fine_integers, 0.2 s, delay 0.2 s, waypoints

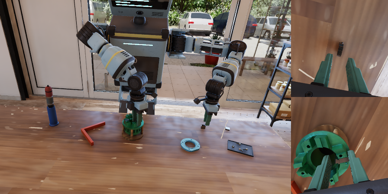R 504 27 98, 0 1 -100, 82 57 1, 32. L 389 408 47, 0 0 -100, -100 0 0, 26. Base. Camera 1282 64 609, -90 0 -44, -3 100 5
50439,2670,9780,-14455,-27814,-156,3171,38863,40785,4688,22203,-22212,-50,2647,0,0,0

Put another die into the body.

50170,2426,9687,-14401,-27757,-243,3170,38862,40788,4683,22231,-22242,43,2647,1,34,2
